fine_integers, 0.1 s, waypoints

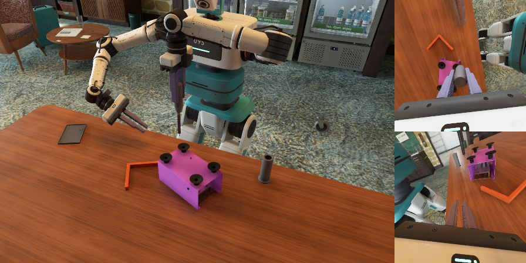R 368 -138 84, -22 85 -48, 91 0 -42, 13. L 392 74 316, 0 -1 -100, -100 -9 0, 32. Base. Camera 1131 640 837, -68 -44 -59, -55 83 0
36776,-13829,8377,-16627,-12942,-5003,1323,39189,7355,31617,23114,-21216,71,3191,0,0,0

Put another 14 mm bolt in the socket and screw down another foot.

37390,-16274,8374,-18021,-12258,-4007,1323,40875,9494,32313,23198,-21179,-15,2196,-4,3,-1
